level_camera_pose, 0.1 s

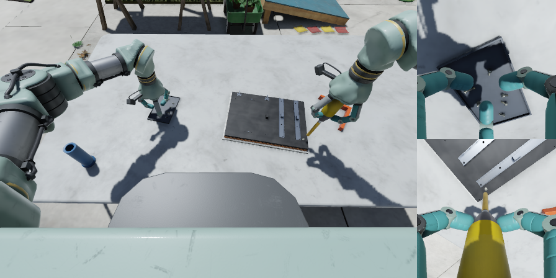R 361 442 353, -1 100 -1, 98 1 21, 28, tips 0 -24 132, 18 11 132, -17 11 132. L -208 577 495, 0 100 0, -99 0 15, 34, tips 0 25 132, 22 -13 133, -22 -13 133. Base. Head 0 59. Camera 1369, 0 86 52, 100 0 0
R590610338499600499598501521028t500500500i500500500m500500500 L448644374500600500401500515034t500500500i500500500m500500500 B500500500 E500500

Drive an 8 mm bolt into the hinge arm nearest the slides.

R590610338499600499598501521013t501520486i472484474m523486480 L448646374500600500402500520023t500494501i493504500m507504500
